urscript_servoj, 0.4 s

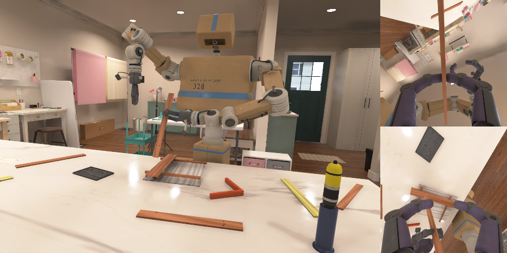R joints 132 26 -129 101 -65 32 -50, 404 -257 301, -1 0 -100, -87 -50 0, 37, tips 0 -27 130, 0 26 131. L joints 62 19 -100 90 9 19 -55, 355 -132 259, 0 -100 -1, 90 -1 44, 0, tips 0 10 130, 0 -7 130. Torso joints 534. Base. Camera 1274 398 378, -91 -39 -16, -40 92 4
servoj([2.3051, 0.4526, -2.2459, 1.7647, -1.1391, 0.5667, -0.8792]) # right
rq_move(181) # right
set_thumb([0.000, -0.027, 0.130]) # right
set_index([0.000, 0.026, 0.131]) # right
servoj([1.0800, 0.3249, -1.7385, 1.5687, 0.1623, 0.3267, -0.9641]) # left
rq_move(254) # left
set_thumb([0.000, 0.010, 0.130]) # left
set_index([0.000, -0.007, 0.130]) # left
set_torso([0.534])
set_base([0.000, 0.000, 0.0000])

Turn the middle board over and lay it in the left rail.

servoj([2.3091, 0.4394, -2.2454, 1.7685, -1.1268, 0.5709, -1.6414]) # right
rq_move(180) # right
set_index([0.000, 0.027, 0.131]) # right
servoj([1.1687, 0.3228, -1.9590, 1.6911, 0.3794, 0.2124, -1.7439]) # left
rq_move(255) # left
set_thumb([0.000, -0.003, 0.121]) # left
set_index([0.000, 0.013, 0.115]) # left
set_torso([0.532])
